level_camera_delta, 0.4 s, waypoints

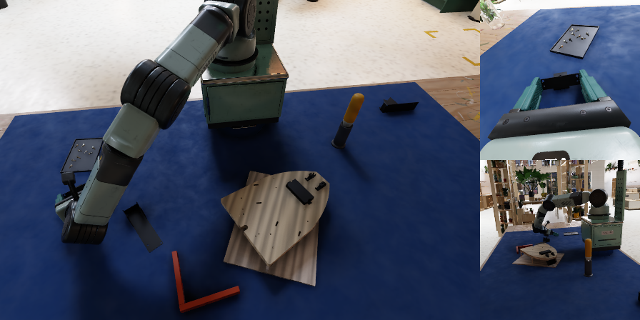R -452 612 407, -57 44 69, 77 0 63, 73. Camera 633, 1 75 66, 100 -2 0

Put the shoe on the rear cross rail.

R500495500499500500488
